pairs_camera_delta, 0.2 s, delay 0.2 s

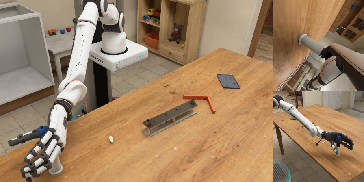R -362 208 771, -79 48 -39, 61 56 -56, 130, tips 26 -7 178, 30 146 177, 6 143 178, -18 143 174, -41 134 152. Base. Camera 717, 1 -84 -55

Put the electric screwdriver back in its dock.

position x=+4 y=-2 z=+3 grip=+6 thumb thumb_x=-4 thumb_y=-9 thumb_z=-2 index index_x=-1 index_y=+3 index_z=-1 middle middle_x=+0 middle_y=+7 middle_z=-1 ring ring_x=+0 ring_y=+7 ring_z=-1 little little_x=+1 little_y=+13 little_z=-7 | base forward=+0 left=+0 turn_left=+0.0
